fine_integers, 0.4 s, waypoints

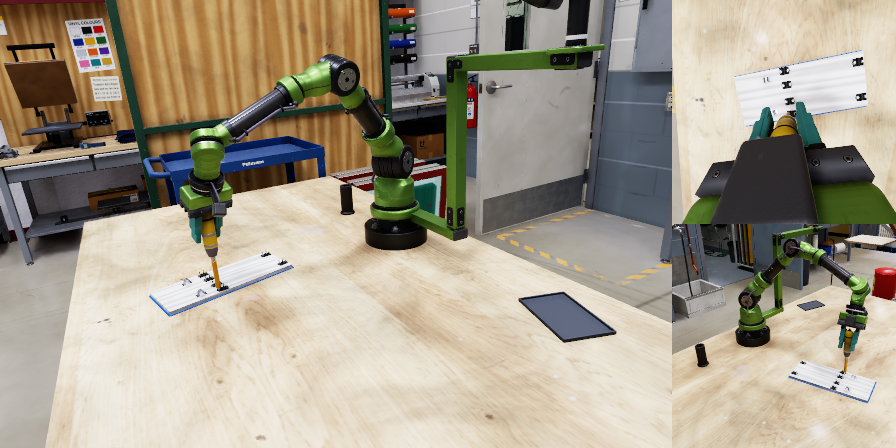R 500 30 144, 9 -41 -91, -97 -24 1, 34. Camera 621 1013 473, -38 -86 -33, -90 43 -8
50033,2961,14408,22236,-17418,4863,3416

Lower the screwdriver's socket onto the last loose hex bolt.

50021,2948,15078,22233,-17426,4872,2421
